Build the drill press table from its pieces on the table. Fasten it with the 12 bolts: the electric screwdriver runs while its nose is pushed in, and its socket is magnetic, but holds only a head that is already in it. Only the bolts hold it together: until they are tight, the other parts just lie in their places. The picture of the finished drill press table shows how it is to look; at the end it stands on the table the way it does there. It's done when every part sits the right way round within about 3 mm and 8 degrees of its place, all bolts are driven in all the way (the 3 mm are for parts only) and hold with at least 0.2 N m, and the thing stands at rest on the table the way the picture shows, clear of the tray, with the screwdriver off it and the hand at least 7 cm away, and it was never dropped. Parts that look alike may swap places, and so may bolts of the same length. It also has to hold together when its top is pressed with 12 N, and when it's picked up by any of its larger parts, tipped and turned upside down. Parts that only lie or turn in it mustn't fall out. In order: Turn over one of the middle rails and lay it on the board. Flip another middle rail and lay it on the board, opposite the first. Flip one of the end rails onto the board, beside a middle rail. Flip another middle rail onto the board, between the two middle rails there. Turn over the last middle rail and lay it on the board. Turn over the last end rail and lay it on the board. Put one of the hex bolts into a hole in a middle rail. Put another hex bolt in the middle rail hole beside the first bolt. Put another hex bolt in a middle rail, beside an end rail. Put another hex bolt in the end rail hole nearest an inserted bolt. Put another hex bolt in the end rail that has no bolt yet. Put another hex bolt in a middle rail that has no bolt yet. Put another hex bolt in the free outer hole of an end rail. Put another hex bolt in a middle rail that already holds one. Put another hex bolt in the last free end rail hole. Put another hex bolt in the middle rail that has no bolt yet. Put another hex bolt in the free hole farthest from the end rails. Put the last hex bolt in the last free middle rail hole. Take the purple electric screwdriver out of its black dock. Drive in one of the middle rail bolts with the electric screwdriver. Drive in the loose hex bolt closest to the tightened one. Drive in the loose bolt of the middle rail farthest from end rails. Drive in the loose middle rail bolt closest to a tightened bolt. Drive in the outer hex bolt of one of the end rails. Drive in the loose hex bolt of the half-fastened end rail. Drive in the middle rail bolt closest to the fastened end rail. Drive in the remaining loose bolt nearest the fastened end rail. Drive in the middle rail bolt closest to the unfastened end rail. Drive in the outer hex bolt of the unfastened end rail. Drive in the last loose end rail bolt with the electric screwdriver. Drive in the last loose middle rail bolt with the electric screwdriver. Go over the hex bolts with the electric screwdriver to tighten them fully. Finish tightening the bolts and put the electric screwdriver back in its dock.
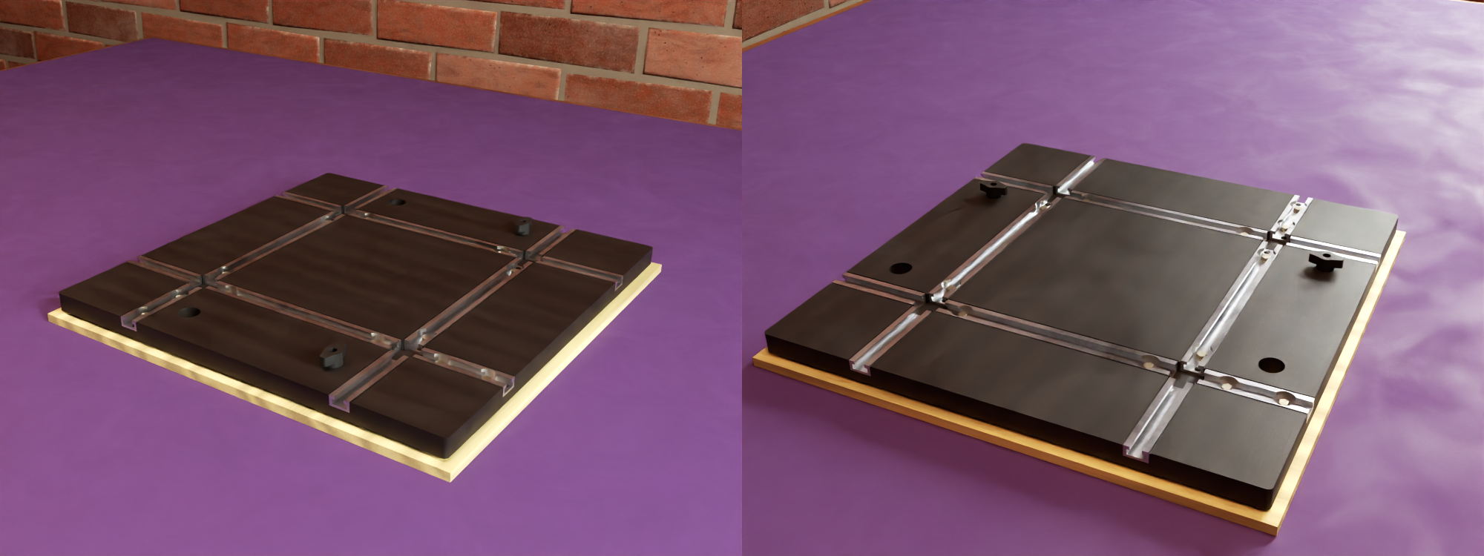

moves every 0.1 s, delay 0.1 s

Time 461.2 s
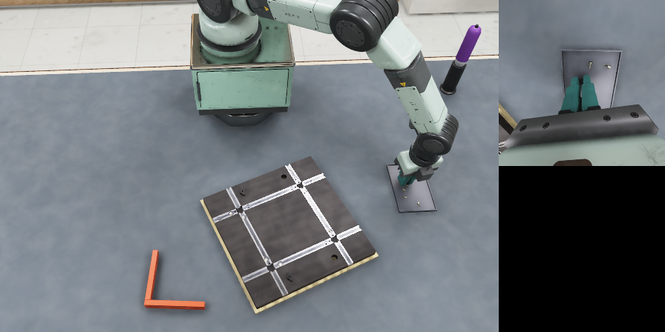C554 R599764434496599514597500525008e552644446

R500500500500500500495
hold
hold
hold
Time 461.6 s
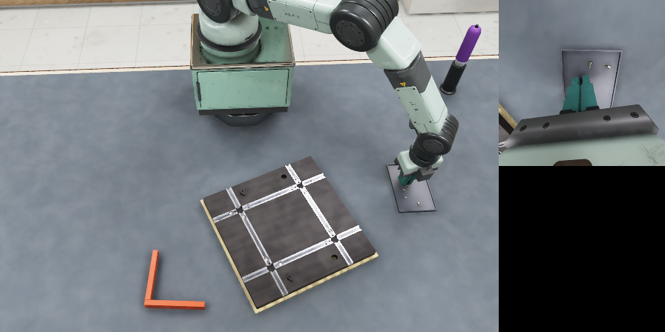C554 R599764434496599514597500525005e552644446

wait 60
R500497500
R500492500
R499482499502501500500
R496471499504503501500
R487465498507506502500
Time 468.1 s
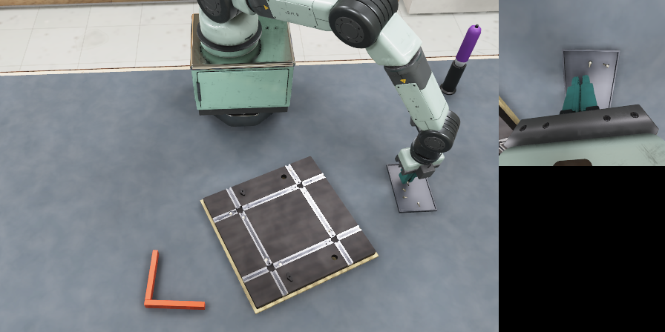C554 R599758434497599515597500524005e549639446

R476465496510509502500
R466470492512511502500
R461476491513511502500
R457482490513511501500
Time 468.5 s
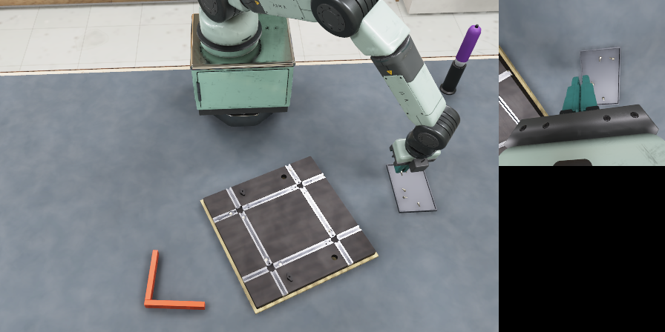C554 R587744431497595530599500510005e536630439

R454487490513511501500
R453490489512510500500
R452492488512510500500
R452494488511510499500
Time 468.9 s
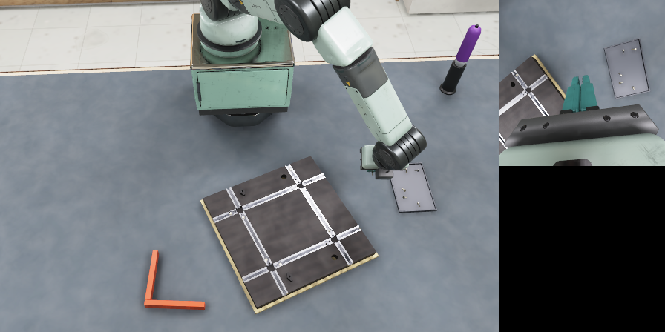C554 R567738427503588547600500494005e518627430

R453496489511509499500e457503483
R451496488511509499500
R451497488511509498500
R452498489510509497500
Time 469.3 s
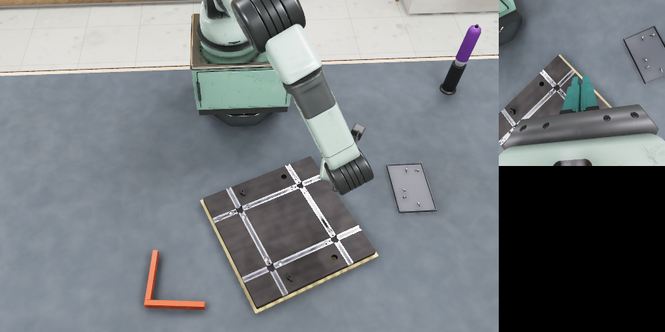C554 R546736422513579560598500479005e499628424

R453498489510509497500
R452498489510509498500
R453499489510509497500
R453501489510510496500
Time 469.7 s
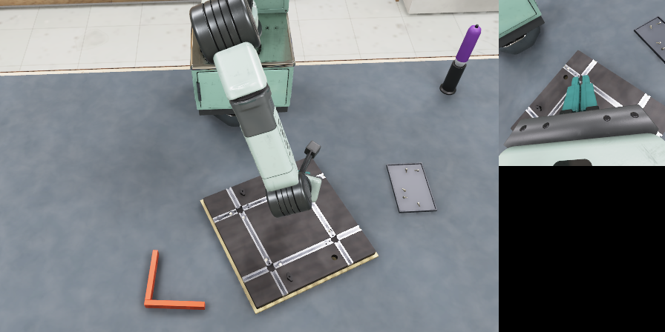C554 R525735417525568569594500466005e482633421

R455502489510510496500
R455503489510509495500
R456506490510509495500
R457510490510510494500
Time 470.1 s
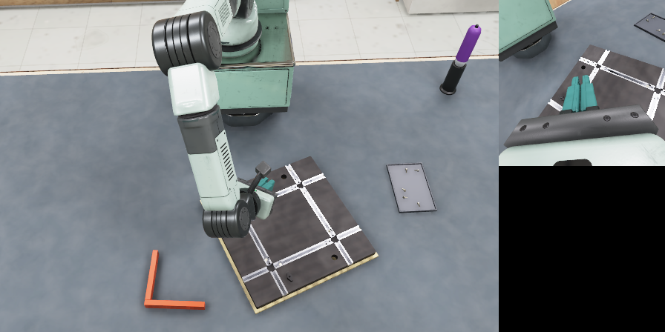C554 R504736412541554573588499452005e466643419

R458513490510511493500
R462518491510511494500
R468523492509509494500
R477526493507508494500
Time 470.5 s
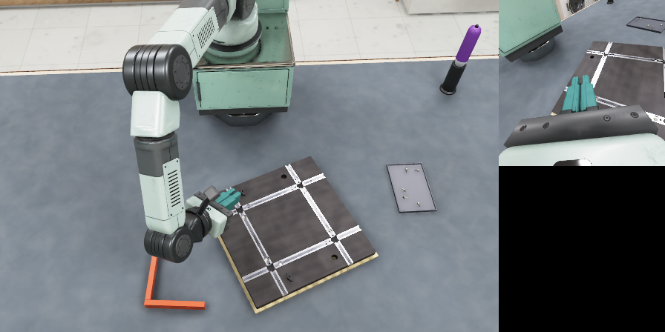C554 R489741408555541573580500440005e456656419

R488527496505506496500
R496522499503503498500
R498515500
R499509499
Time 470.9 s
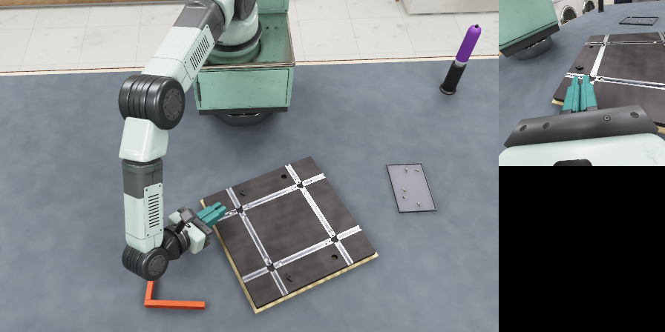C554 R482753406564530570574500433005e451676420

hold
hold
hold
hold
hold
